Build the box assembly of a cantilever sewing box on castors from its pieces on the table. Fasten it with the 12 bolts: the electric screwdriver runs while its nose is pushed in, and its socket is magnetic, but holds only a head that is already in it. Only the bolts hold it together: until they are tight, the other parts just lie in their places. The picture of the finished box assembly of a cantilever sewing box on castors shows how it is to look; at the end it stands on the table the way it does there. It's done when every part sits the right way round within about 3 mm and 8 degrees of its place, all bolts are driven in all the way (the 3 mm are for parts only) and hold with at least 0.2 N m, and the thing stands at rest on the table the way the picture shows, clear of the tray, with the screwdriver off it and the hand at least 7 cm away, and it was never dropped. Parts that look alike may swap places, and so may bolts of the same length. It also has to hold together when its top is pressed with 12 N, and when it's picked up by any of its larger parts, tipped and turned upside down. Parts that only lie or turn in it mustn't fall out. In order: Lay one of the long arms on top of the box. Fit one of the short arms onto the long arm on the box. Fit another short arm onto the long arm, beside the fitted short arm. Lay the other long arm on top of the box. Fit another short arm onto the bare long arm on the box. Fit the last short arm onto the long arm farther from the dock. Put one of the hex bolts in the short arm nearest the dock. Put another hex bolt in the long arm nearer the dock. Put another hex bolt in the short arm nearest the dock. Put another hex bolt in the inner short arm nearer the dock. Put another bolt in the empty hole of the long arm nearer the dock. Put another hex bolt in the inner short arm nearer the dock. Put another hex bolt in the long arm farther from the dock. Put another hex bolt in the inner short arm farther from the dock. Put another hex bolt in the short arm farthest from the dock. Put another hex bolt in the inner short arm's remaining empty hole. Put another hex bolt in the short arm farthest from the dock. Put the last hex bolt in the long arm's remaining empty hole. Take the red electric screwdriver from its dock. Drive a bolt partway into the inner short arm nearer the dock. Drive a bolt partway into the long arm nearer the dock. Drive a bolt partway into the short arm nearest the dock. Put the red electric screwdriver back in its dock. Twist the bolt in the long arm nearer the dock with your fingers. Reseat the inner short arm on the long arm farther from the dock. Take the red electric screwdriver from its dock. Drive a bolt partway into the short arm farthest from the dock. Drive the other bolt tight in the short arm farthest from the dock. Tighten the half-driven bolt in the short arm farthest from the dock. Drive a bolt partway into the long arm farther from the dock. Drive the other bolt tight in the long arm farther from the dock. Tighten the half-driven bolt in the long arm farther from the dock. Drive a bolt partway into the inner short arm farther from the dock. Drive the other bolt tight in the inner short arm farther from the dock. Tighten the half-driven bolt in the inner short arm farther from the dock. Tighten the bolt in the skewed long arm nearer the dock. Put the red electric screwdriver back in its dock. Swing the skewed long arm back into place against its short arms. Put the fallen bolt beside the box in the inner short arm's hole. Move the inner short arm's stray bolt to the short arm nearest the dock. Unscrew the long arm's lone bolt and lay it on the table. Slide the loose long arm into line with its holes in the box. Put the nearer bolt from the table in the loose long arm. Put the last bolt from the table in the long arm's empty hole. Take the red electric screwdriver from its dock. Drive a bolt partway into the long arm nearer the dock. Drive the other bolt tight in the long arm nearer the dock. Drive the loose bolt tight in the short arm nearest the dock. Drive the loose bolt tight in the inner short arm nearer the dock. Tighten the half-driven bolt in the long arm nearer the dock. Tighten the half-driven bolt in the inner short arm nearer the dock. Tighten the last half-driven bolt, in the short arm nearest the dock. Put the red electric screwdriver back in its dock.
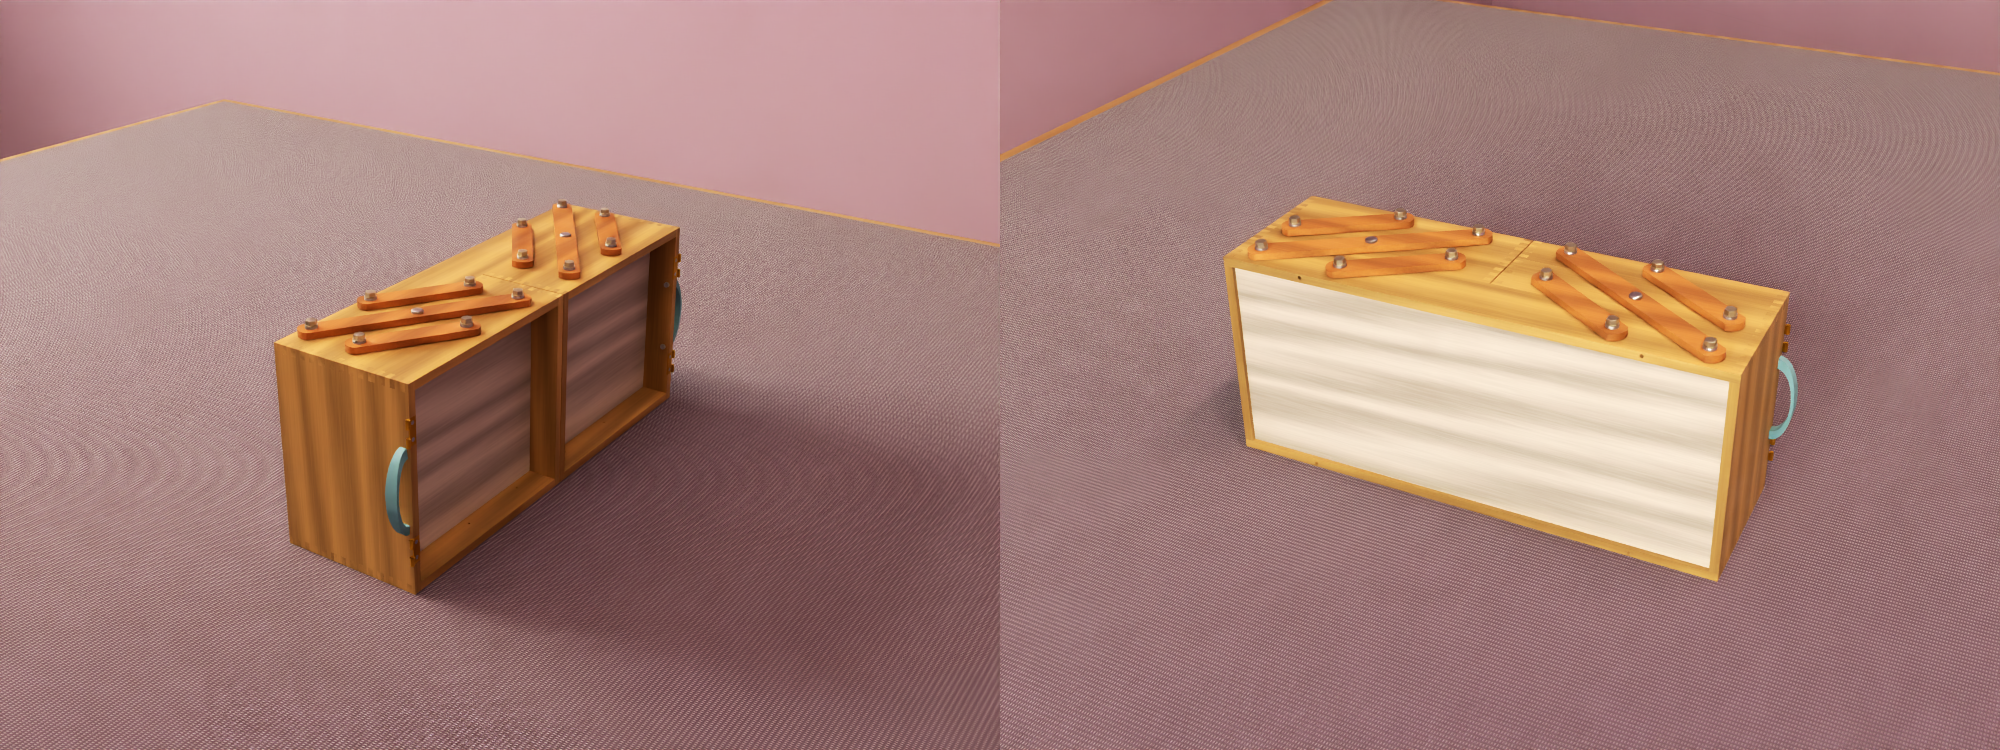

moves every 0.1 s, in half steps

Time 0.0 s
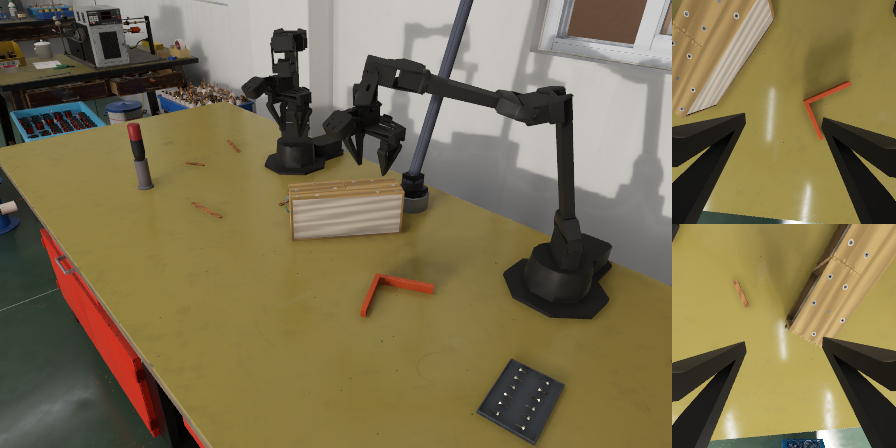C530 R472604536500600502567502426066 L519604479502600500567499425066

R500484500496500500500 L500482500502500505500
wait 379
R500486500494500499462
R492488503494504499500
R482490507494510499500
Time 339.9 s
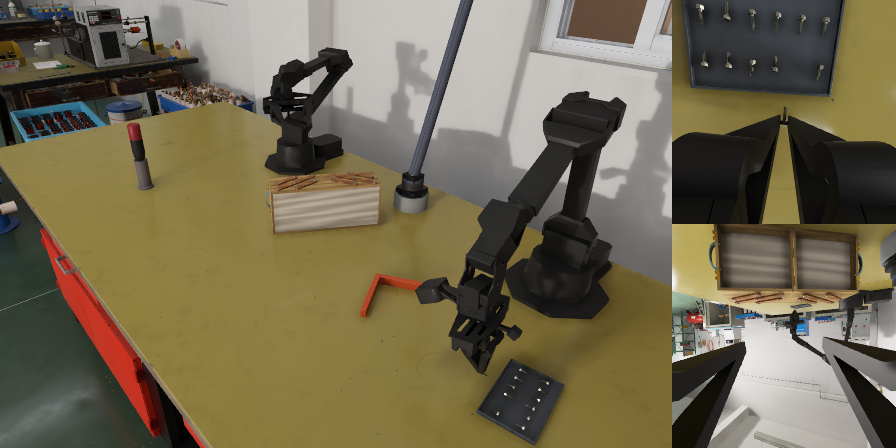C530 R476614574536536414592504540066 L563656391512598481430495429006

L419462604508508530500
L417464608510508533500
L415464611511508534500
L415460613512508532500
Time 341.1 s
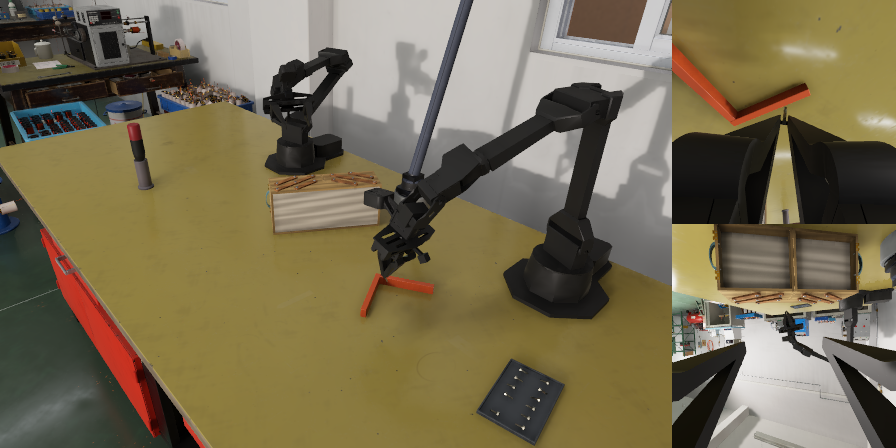C530 R476614574536536414592504540066 L525644445469594510424481438006

L410458613523512528500
L412458614523512528500
L411458616524512526500
L410456618524512526500
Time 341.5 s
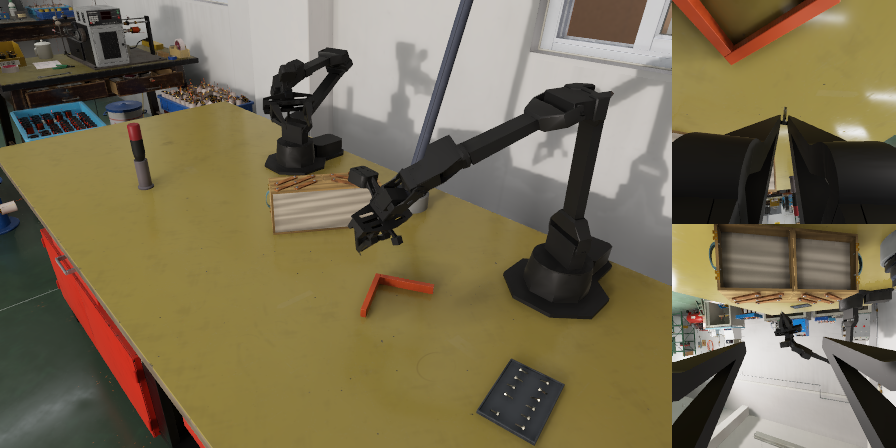C530 R476614574536536414592504540066 L514641460460589522423480440006

L411458620524514524500
L413456621527514523500
L415456622528514521500
L413454621528514521500
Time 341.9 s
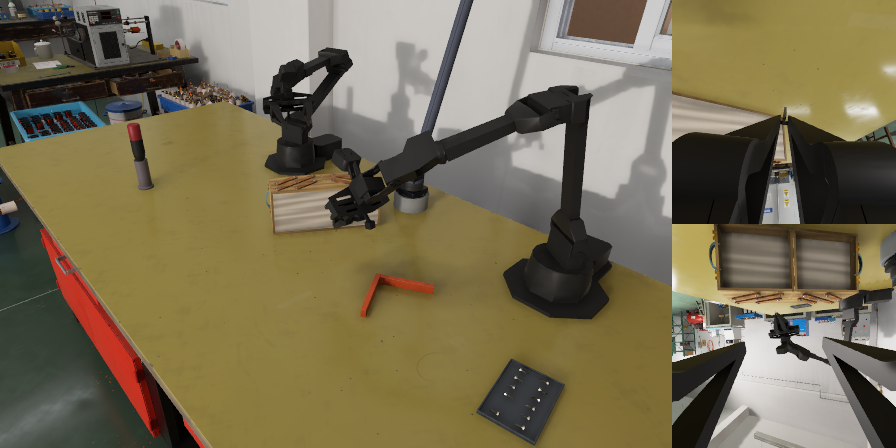C530 R476614574536536414592504540066 L502638478454581537420481443006

L414452619529514519500
L414450619529514519500
L416448620529514517500
L418446621532514516500
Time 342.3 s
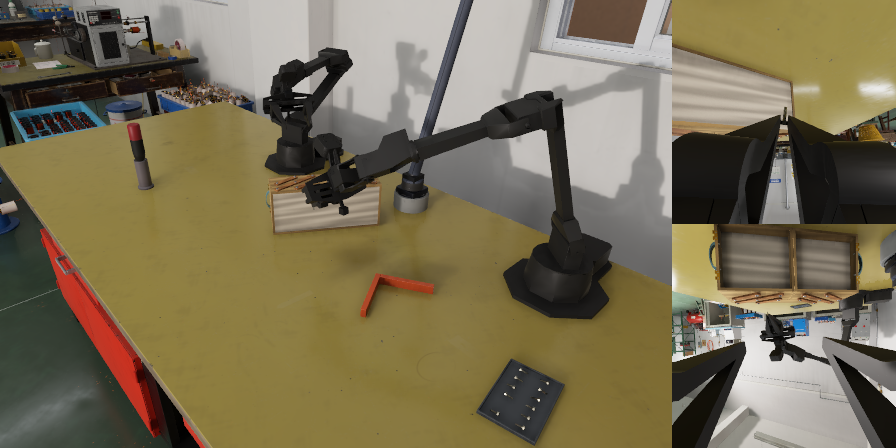C530 R476614574536536414592504540066 L488633498452570553417484447006

L419446622532516516500
L420448620533516515500
L421450618531514514500
L425452615532514512500
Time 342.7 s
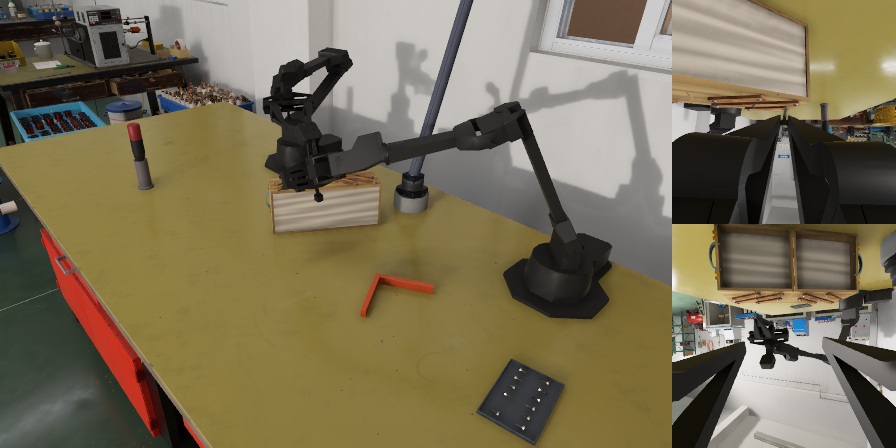C530 R476614574536536414592504540066 L476629516453557567414488451006

L434458604530512511500
L444466591526512510500
L456480568520508509500
L467488549515506507500
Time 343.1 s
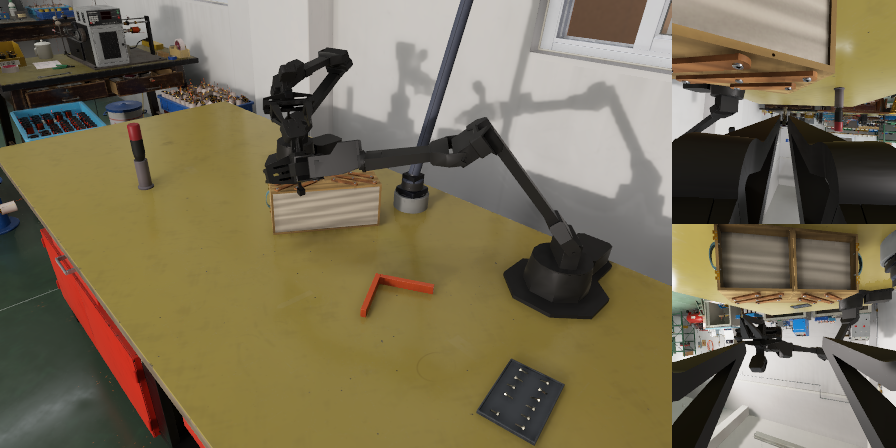C530 R476614574536536414592504540066 L467630528456548576411491454006

L479488532510504507500
L488482521
L493474515
L496470514503502508500
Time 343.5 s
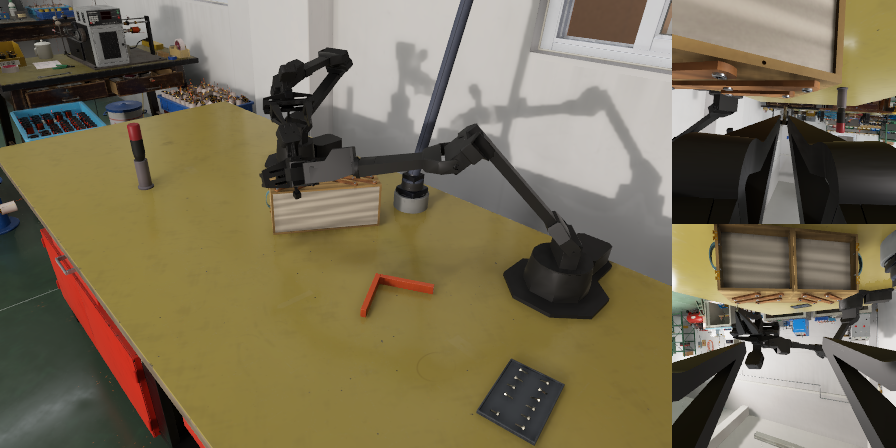C530 R476614574536536414592504540066 L466632530457546578411493455006

L497468512
hold
L498466510503502508500
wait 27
L496468509
hold
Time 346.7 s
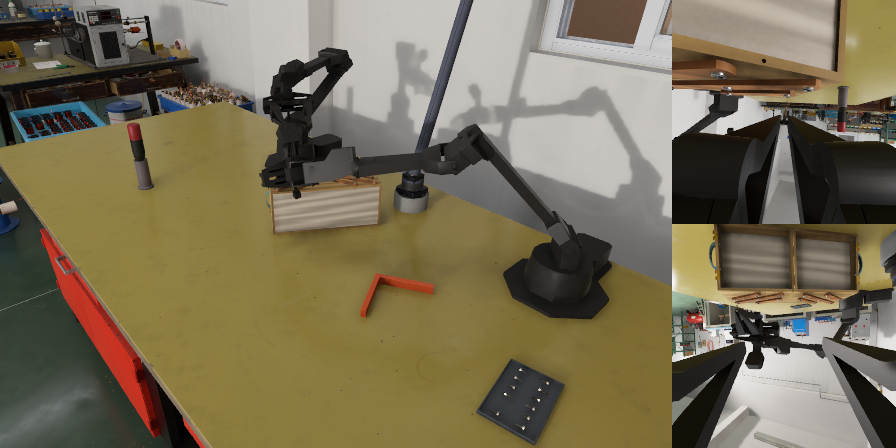C530 R476614574536536414592504540066 L466632531457546578411492455006

L497468512502502505500
L496472514503502503500
L496476514
L498482514504500502500
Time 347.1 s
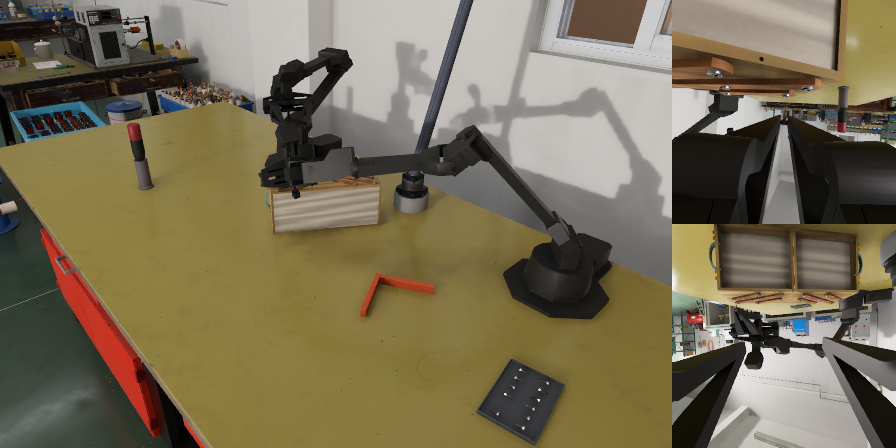C530 R476614574536536414592504540066 L465632531457546578411493456006

L499486513
L500488511
L500490509
L502492510
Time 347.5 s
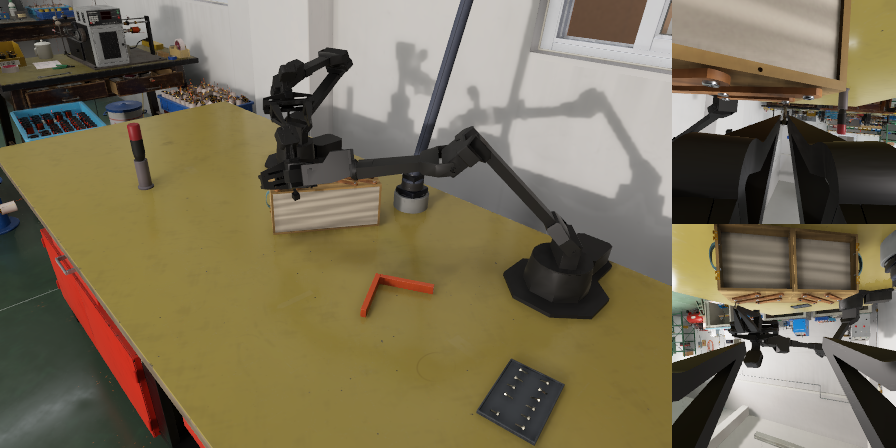C530 R476614574536536414592504540066 L465634532457546578411493455006

L502490510501502503500
L502486510
hold
hold
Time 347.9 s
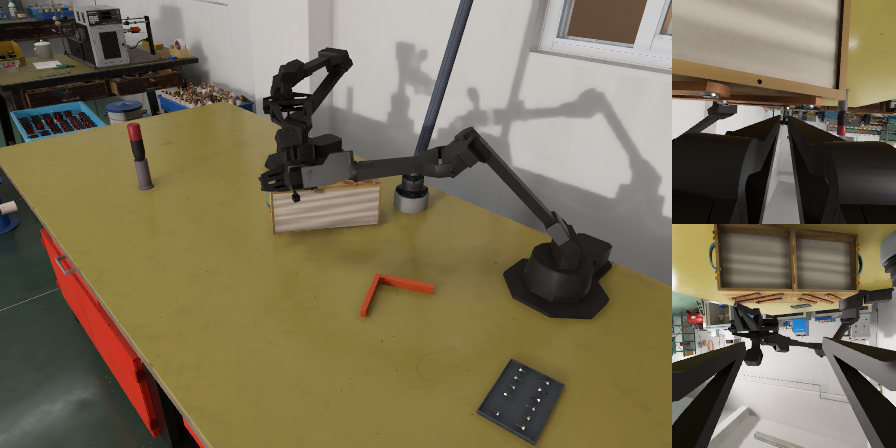C530 R476614574536536414592504540066 L465635532458546578411493455006

hold
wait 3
L499476508
L497474507502500505500
L494472504
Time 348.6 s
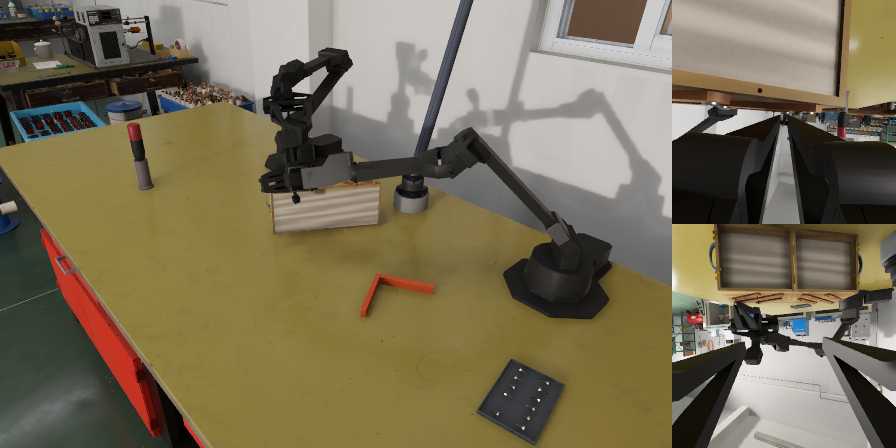C530 R476614574536536414592504540066 L465636532458547578411494456006

L491468500
L489468500503500508500
L490466498
hold
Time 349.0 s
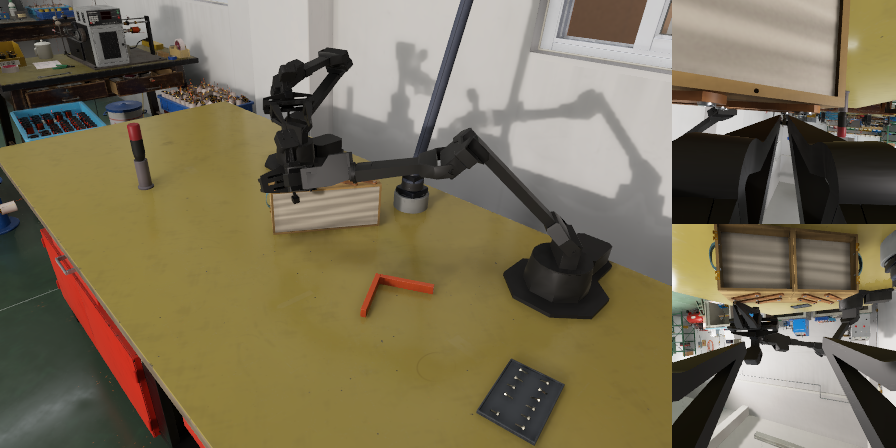C530 R476614574536536414592504540066 L465636532458546578411493456006

hold
hold
hold
L491468496
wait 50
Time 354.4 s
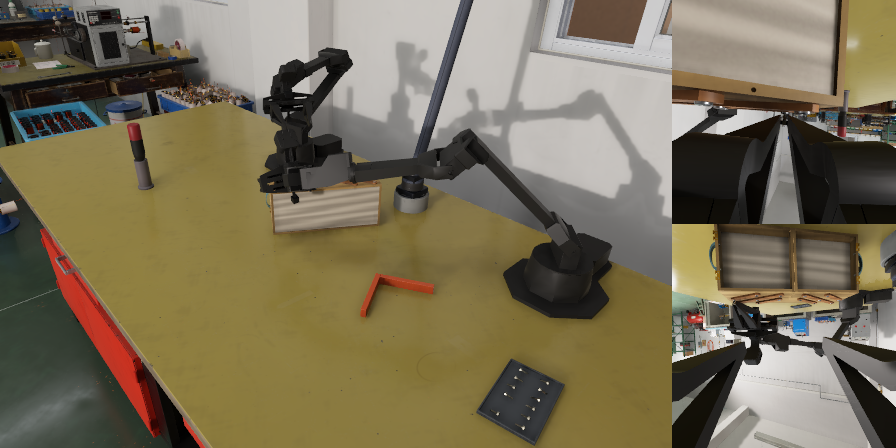C530 R476614574536536414592504540066 L464636532458546578411493456006

hold
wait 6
L493468497501498507509
hold
hold
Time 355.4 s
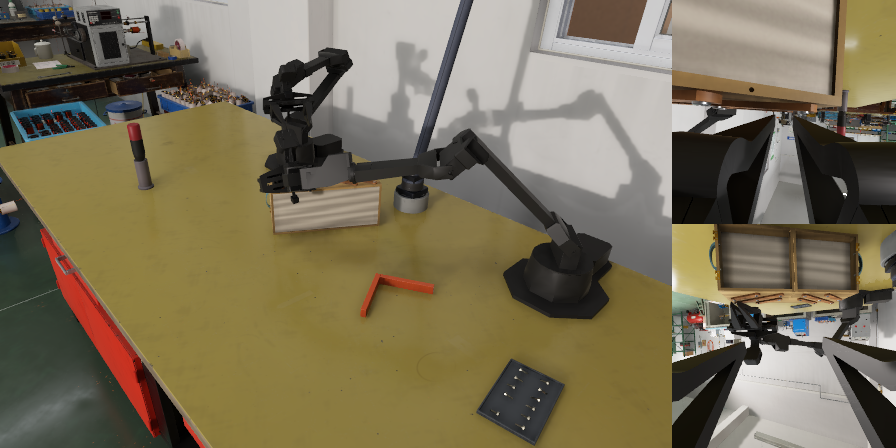C530 R476614574536536414592504540066 L464636532457546578411493455015

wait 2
L497458497503500508500
L500446496
L502436490
L507428484502500510500
